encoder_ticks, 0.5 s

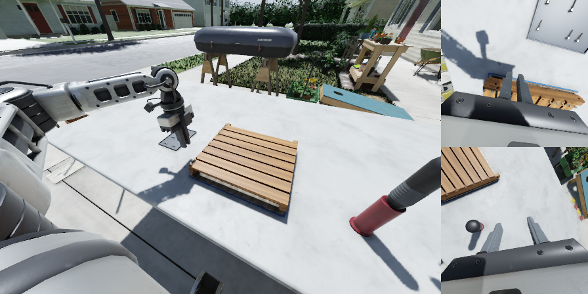R joints 98 61 -61 106 -90 88 -30, 490 -245 302, 56 26 -78, 82 -31 48, 52. L joints 86 72 -83 102 -84 89 122, 420 341 76, 0 -15 -99, 100 3 0, 11. Torso joints 279. Base. Head 28 40. Camera 115 40 402, 68 36 -64, 47 -88 0
3159,2739,1356,3256,1024,3044,1712,52,3022,2867,1105,3212,1097,3058,3438,11,279,0,0,2048,2367,2504

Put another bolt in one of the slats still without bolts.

3148,2747,1354,3267,1020,3034,1714,52,3037,2766,1039,3153,883,3151,3475,11,286,0,0,2048,2365,2504
